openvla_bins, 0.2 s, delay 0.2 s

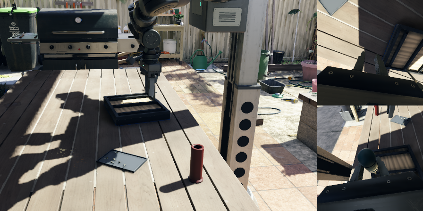R -19 -177 1472, 31 84 -45, -91 13 -39, 36. L -36 -56 1214, -1 94 34, -35 -32 88, 28. Base. Camera 543, 2 -94 -34

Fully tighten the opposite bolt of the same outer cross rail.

128 134 130 128 128 128 1 128 128 128 128 128 128 66 128 128 128
